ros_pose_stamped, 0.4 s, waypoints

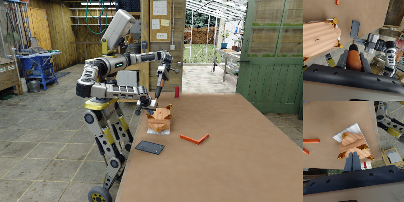R 423 -181 158, 2 63 -78, -100 5 0, 2. L 430 -49 292, -3 -67 -75, -10 -74 66, 34. Base. Camera 850 -1301 646, -34 88 -32, 93 36 0
right_pose: {position: {x: 0.4226, y: -0.1805, z: 0.1578}, orientation: {x: -0.651, y: 0.682, z: 0.232, w: 0.239}}
right_gripper: {position: 0.0015}
left_pose: {position: {x: 0.4302, y: -0.0486, z: 0.2918}, orientation: {x: 0.933, y: -0.050, z: 0.003, w: 0.356}}
left_gripper: {position: 0.0337}
base: {forward: 0.0000, left: 0.0000, turn_left: 0.000}

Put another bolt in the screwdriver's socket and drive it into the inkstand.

right_pose: {position: {x: 0.4223, y: -0.1748, z: 0.1631}, orientation: {x: -0.651, y: 0.679, z: 0.236, w: 0.245}}
right_gripper: {position: 0.0000}
left_pose: {position: {x: 0.4294, y: -0.0508, z: 0.2889}, orientation: {x: 0.933, y: -0.051, z: 0.004, w: 0.357}}
left_gripper: {position: 0.0237}
